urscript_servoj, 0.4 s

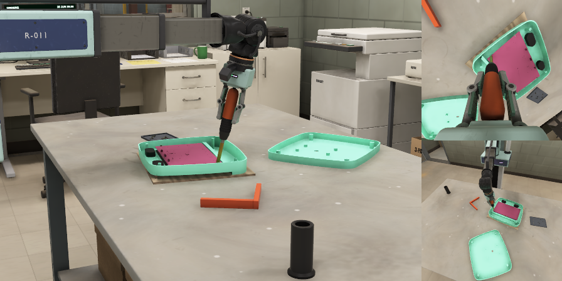R joints -12 88 145 145 9 -97 -32, 739 179 162, -18 14 -97, -68 70 23, 30. Torso joints 675. Base. Camera 55 -1239 473, 40 89 -23, 91 -41 -1
servoj([-0.2027, 1.5396, 0.145, 0.145, 0.1625, -1.6916, -0.5664])
rq_move(176)
set_torso([0.675])
set_base([0.000, 0.000, 0.0000])

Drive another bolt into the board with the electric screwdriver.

servoj([-0.1913, 1.5244, 0.149, 0.149, 0.1693, -1.6820, -0.5712])
rq_move(202)
set_torso([0.674])
set_base([0.000, 0.000, -0.0001])
